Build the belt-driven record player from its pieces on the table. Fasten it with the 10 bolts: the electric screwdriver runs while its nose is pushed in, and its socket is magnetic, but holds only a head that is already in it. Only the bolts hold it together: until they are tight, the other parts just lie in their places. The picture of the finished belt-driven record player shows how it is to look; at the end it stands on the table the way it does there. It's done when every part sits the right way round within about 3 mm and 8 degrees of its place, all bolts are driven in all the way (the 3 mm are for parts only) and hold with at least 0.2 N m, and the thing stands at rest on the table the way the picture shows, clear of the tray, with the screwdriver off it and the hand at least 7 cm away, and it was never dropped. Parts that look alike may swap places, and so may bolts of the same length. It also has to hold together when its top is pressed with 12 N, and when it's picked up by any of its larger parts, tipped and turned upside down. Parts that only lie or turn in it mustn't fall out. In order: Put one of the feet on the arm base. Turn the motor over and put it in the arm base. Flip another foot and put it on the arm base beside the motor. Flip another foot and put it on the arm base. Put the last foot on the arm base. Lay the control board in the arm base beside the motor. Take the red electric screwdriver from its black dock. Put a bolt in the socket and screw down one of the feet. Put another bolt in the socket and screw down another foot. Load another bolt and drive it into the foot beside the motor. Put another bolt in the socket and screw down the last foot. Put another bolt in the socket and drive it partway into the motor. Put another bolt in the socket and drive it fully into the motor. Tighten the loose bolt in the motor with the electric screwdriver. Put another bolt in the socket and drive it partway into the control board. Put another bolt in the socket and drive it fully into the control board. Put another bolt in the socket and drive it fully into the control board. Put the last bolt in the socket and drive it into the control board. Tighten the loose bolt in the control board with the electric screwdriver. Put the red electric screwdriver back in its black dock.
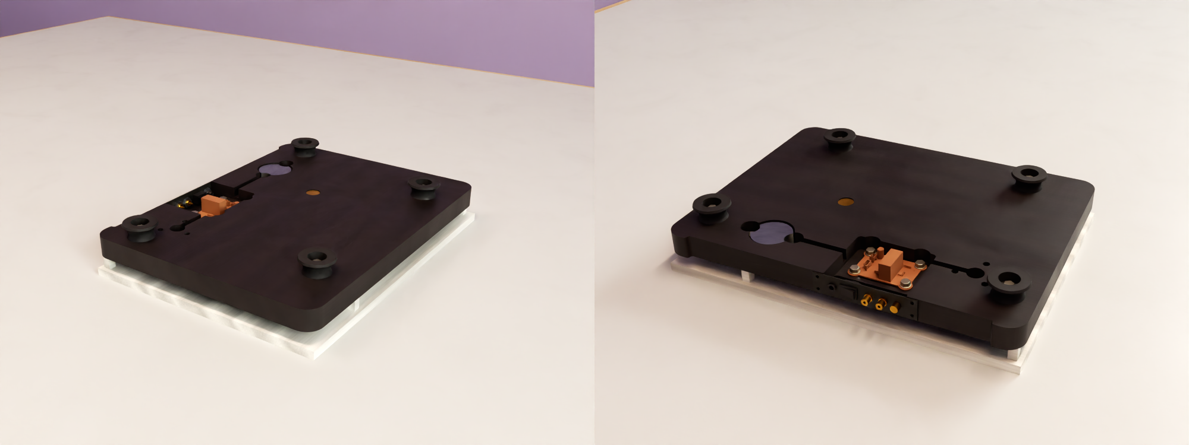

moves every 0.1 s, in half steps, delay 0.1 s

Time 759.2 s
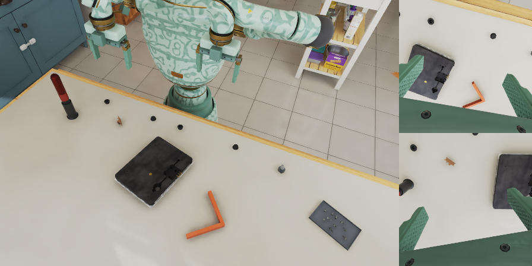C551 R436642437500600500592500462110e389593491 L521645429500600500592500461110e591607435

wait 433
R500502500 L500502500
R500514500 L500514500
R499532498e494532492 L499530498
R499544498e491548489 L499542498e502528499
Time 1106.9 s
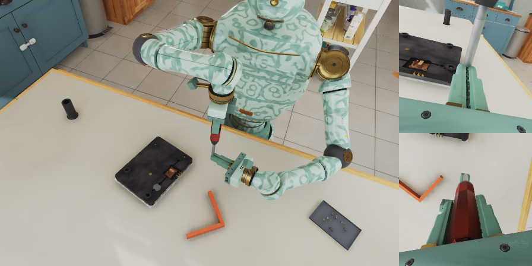C551 R521663389500600500522500598030e467626433 L520702389418511556557500582002e631696389

R501504502
L500494500
R501502502 L498494501501500502509
R501498502
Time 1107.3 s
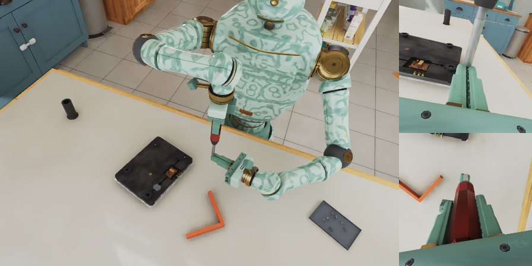C551 R521663389500600500522500598030e467626433 L520702389418511557557501582003e631696389

R501494502 L501494502501498502509
R500494500
hold
hold
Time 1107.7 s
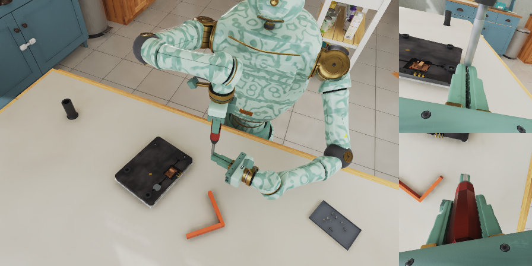C551 R521662388500600501522499598030e467625433 L520701389418510556556501583003e631696389

R501498502
hold
hold
hold
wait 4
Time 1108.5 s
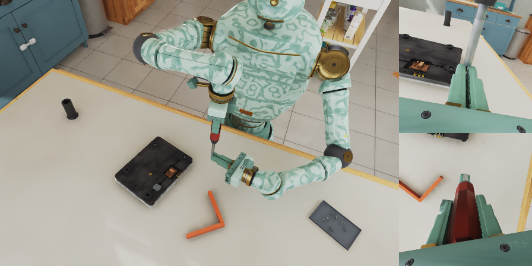C551 R520662388500600500522500598030e467625434 L520702389418510556556501583003e631696389

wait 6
L501500502500500500514
R503496501 L501500502500500500506
L501498502500500500497
hold
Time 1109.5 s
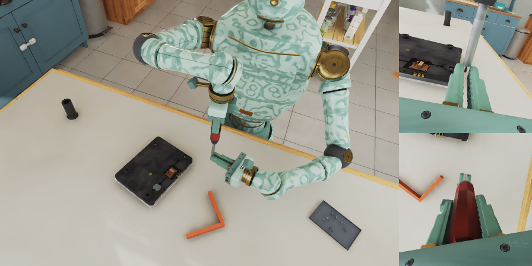C551 R521662388500600500522500598030e467625433 L520702389418510556556500583013e631697389

L500500500500500500497
L502500499
R498496501 L509498496
R491496504 L531496485497500497497
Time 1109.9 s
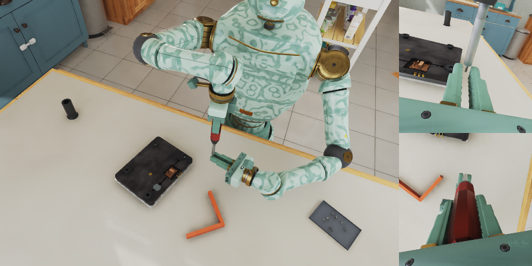C551 R520662388500600500522500598030e467625434 L522702388418510556556500583004e632696389

R480498504 L552498474492502492500
R460504497 L573502461483502485505
R441508488 L589506453476502478500
R433510474 L598510449469504472500
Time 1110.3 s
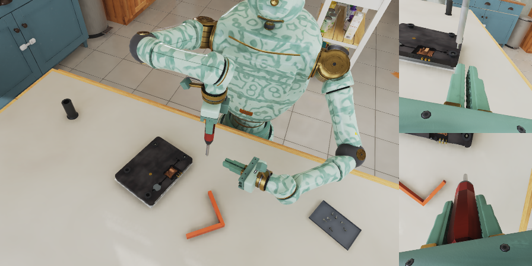C551 R510664387501600500522500598030e462626437 L539703379421529554557505582004e643689386

R432512461 L599510446467504468500
R430514457 L599512446467506466500
R430514456 L599512446467506466500
R430514456 L601512445467506466500
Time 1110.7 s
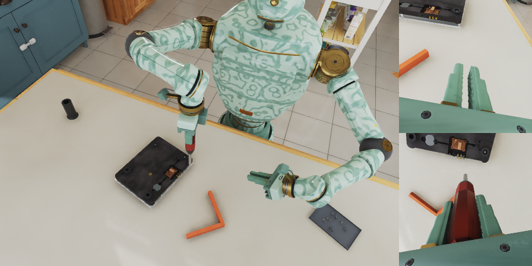C551 R495668377501600501522499598030e460627439 L560705367433559545562510578009e655675383

R432514457 L602512443467508466500
R434514456 L602512443466510464500
R433516454 L602512443468510464500
R434518456 L603512445468510464500
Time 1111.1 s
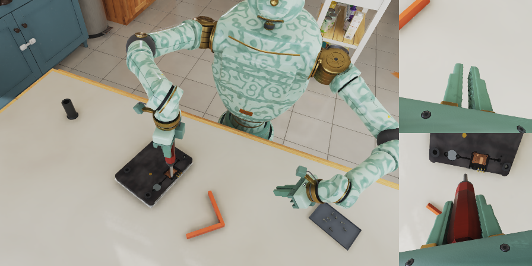C551 R482671368501600501522499598030e462628437 L579708356451580534569512572009e662663383

R435520458 L603510446469510463500
R441524462 L604510448469510463500
R448526468 L605510446469510463500
R466520480 L608512447471510462500
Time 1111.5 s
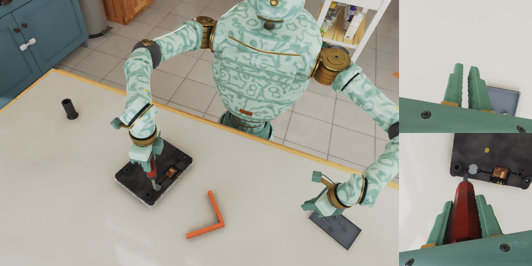C551 R469677360501600501522499598030e467631432 L602710344476596516576508564009e667656385

R483512490 L606518447474510463500
R496504495 L590532456479508470500
R499500498 L570544465485506478500
L543542478491504489500
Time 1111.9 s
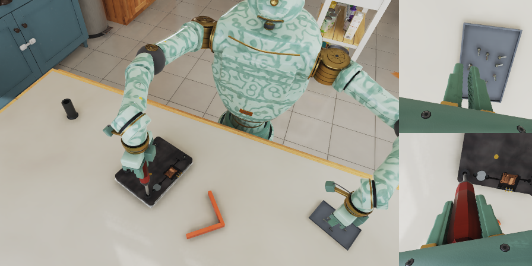C551 R466680358500600500522500598030e469633430 L622718333498600501581501559009e670655387

L518532492496502495500
L506516500
L500506500
hold
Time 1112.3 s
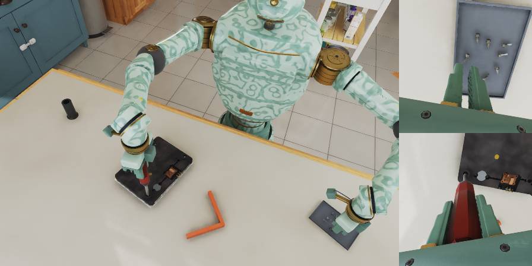C551 R466680358500600500522500598030e469633430 L623722333499600500581500558009e670656387

hold
hold
L501498502
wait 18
R501498502
R499500503
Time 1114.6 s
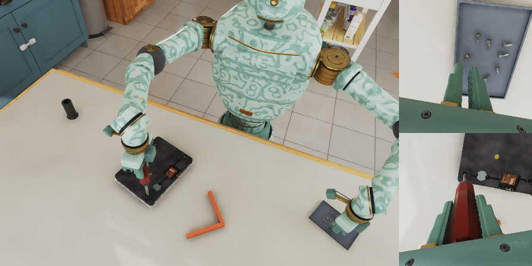C551 R466680358500600500522500598030e469633430 L623722333500600500581500558009e670656387

R499502503
R499502503
R501502502
R501504502
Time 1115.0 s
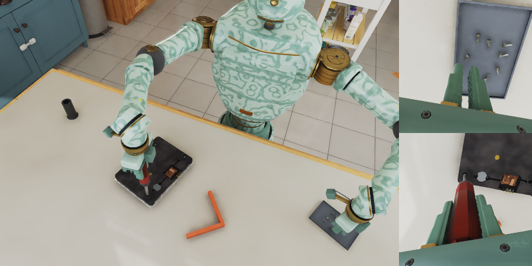C551 R466681358500600500522500598030e468634430 L623722333500600500581500558009e670656387

R501504502
R501504502
R501504502
R501504502
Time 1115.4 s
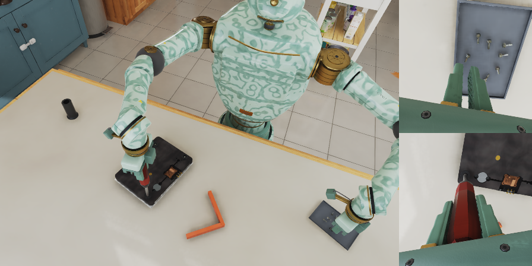C551 R466683358500600500522500598030e468635430 L623722333500600500581500558009e670656387

R501496502
hold
hold
hold
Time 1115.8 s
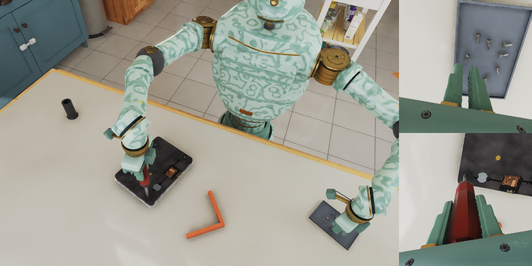C551 R466683358500600500522500598030e468635430 L623722333500600500581500558009e670656387

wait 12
R501500502
R501506502
hold
hold
hold
hold
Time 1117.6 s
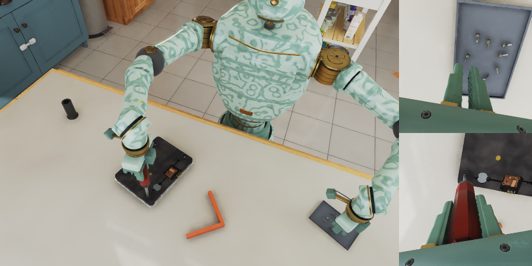C551 R466683358500600500522500598030e468635430 L623722333499600500581500558009e670656387

hold
R500506500
R500508500 L500502500
L501508502
R499506503 L499516503500502500500
R499508503 L498522501
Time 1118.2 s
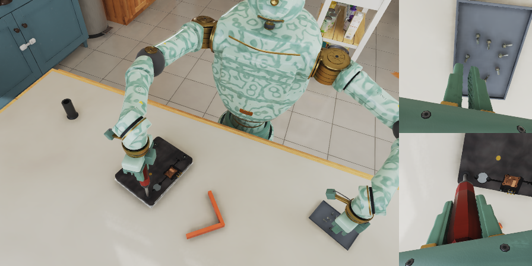C551 R466683358500600500522500598030e468635430 L623724333499600500581500558009e670657387

L498522501500502500500
L498518501
L500510500
R500508500 L500504500
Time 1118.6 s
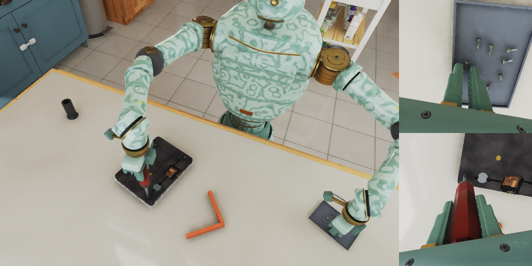C551 R466683358500600500522500598030e467635431 L623727333499600500582500557009e669658387

hold
hold
L500504500500500500497
R500508500
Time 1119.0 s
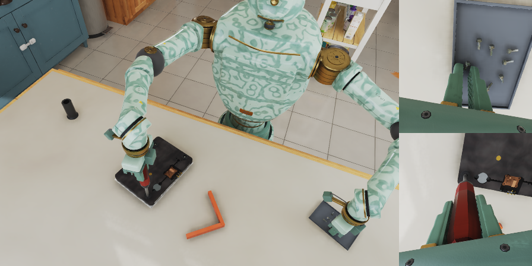C551 R466684358500600500522500598030e468635430 L623727333499600500582501557007e669658387

hold
L503504501502500499497
R500508500
hold
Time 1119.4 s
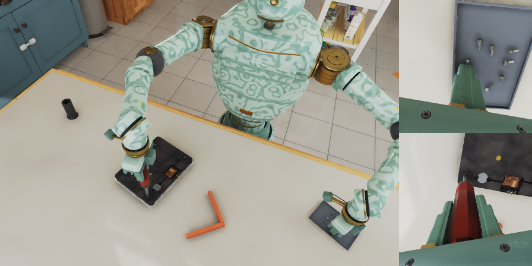C551 R466684358500600500522500598030e468635430 L623728333499600500582500557000e669658387

hold
hold
R500508500
hold
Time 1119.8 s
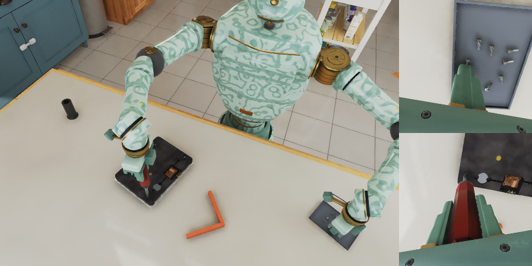C551 R466684358500600500522500598030e468635430 L623728333499600500582500557000e669658387

R500510500 L500504500500500500514
L500504500500500500512
hold
R500508500 L499504498
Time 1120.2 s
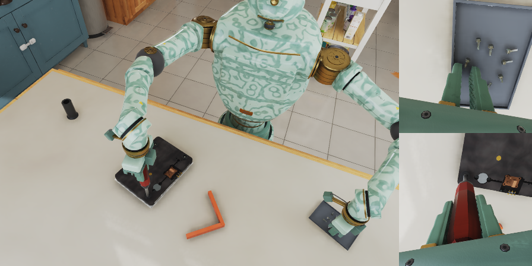C551 R466684358500600500522500598030e468636430 L623728333499600500582501557012e669658387

hold
L500496500
R500510500 L500488500
L500476500
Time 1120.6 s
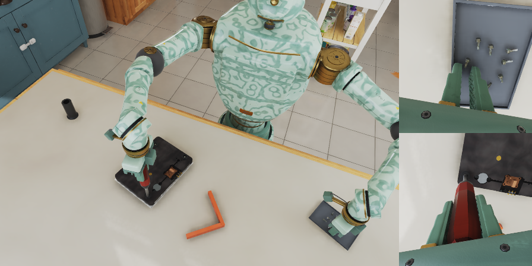C551 R466684358500600500522500598030e467636430 L623727333499600501582500557012e669658387

L500466500
L498472501
L498482501
L500490500
